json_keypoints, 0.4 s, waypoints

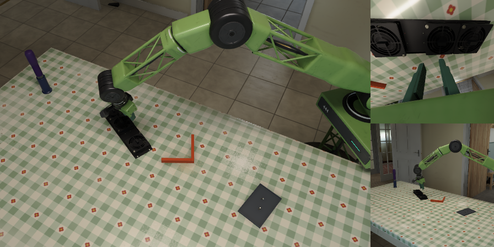R 994 -283 72, -19 -19 -96, 56 -82 5, 31. Base. Camera 1029 597 1084, -19 -60 -78, -95 30 0
{"arm": {"points": [1016.6, -260.8, 187.6, 979.5, -262.4, 70.7, 1008.2, -304.4, 73.3]}, "base": [0.0, 0.0, 0.000]}

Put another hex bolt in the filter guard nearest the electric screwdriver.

{"arm": {"points": [968.0, -208.1, 186.9, 909.8, -237.9, 83.1, 954.8, -261.1, 77.0]}}
